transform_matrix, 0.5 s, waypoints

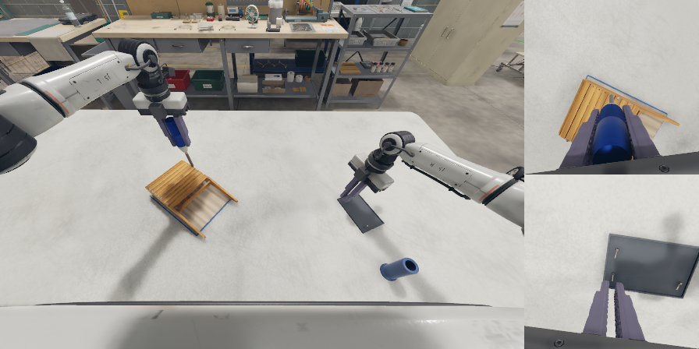R 486 -317 38, -6 18 -98, -93 -37 -1, 10. L 606 282 203, 0 0 -100, -1 -100 0, 37. Base. Head 0 52. Camera 146 0 610, 62 0 -79, 0 -100 0
right matrix: 0.367 -0.928 -0.065 0.486 -0.911 -0.373 0.176 -0.317 -0.187 -0.005 -0.982 0.038; gripper: 0.010
left matrix: 1.000 -0.009 0.000 0.606 -0.009 -1.000 0.000 0.282 0.000 0.000 -1.000 0.203; gripper: 0.037
base: 0.000 0.000 0.000
head: 0.001 0.907

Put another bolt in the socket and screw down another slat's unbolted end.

right matrix: 0.367 -0.928 -0.065 0.486 -0.911 -0.373 0.176 -0.317 -0.187 -0.006 -0.982 0.038
left matrix: 1.000 -0.010 0.001 0.606 -0.010 -1.000 0.000 0.282 0.001 0.000 -1.000 0.201; gripper: 0.000
head: 0.003 0.909
